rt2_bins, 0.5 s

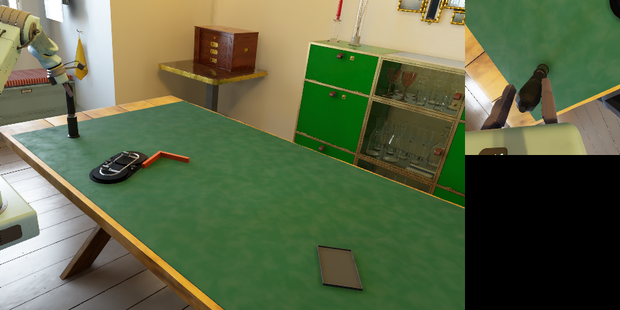R 549 451 194, 38 -14 -92, -34 -94 0, 45. Base. Camera -91 -993 640, 69 59 -42, 68 -73 8

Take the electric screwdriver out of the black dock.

0 128 128 124 128 128 128 237 128 128 128
